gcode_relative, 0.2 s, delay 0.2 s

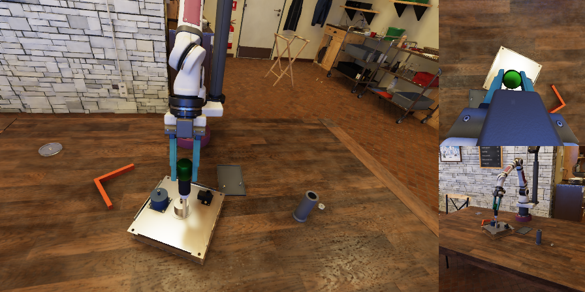R 440 -52 987, 35 -4 -94, -11 -99 0, 34. Camera 755 -66 1329, -75 20 -62, 17 98 11

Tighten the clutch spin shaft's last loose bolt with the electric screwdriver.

G91 G1 X0.0 Y0.0 Z0.0 A0.0 B0.0 C0.0 S0.6
